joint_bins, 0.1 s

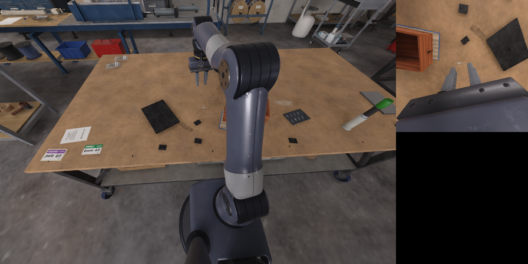R joints -10 38 53 0 90 0, 585 92 275, -1 0 -100, -17 99 0, 28. Torso joints 430. Base. Head -4 56. Camera 13 149 684, 56 -4 -83, -7 -100 0

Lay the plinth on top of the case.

122 136 120 128 128 129 61 128 128 128 128 128 128
